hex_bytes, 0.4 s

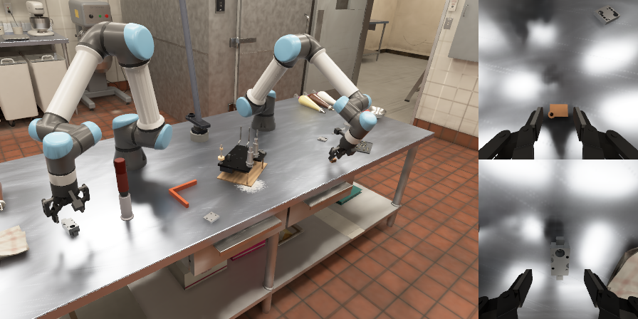R -537 700 912, -13 98 13, -68 1 -73, 75. L 507 737 1483, -23 86 45, 89 0 46, 46. Camera 775, 2 46 89, 100 -4 0

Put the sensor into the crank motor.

8008008008008008001E97E17FD86880080080074F
